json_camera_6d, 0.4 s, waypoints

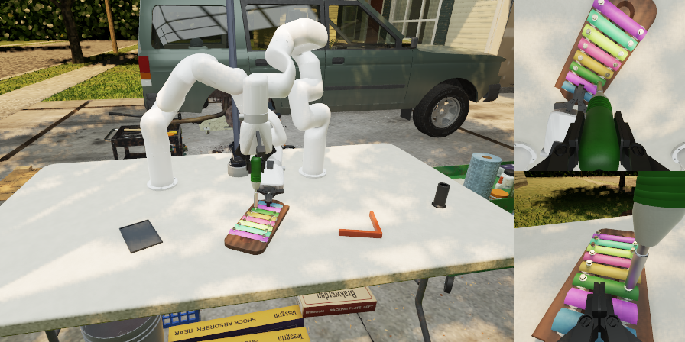R 42 101 1129, -11 69 -72, -99 -4 11, 0. L -4 -19 1044, 0 91 41, -99 7 -15, 35. Camera 1360, 0 -91 -41
{"right": {"position": [0.042, 0.101, 1.129], "rotation": [-0.044, -0.723, -0.689, -0.993, -0.043, 0.109], "gripper": 0.000}, "left": {"position": [-0.004, -0.019, 1.044], "rotation": [0.168, 0.400, -0.901, -0.986, 0.071, -0.152], "gripper": 0.035}}

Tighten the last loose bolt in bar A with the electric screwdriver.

{"right": {"position": [0.041, 0.105, 1.131], "rotation": [-0.039, -0.717, -0.696, -0.993, -0.047, 0.104], "gripper": 0.000}, "left": {"position": [-0.002, -0.015, 1.047], "rotation": [0.168, 0.404, -0.899, -0.986, 0.069, -0.153], "gripper": 0.000}}
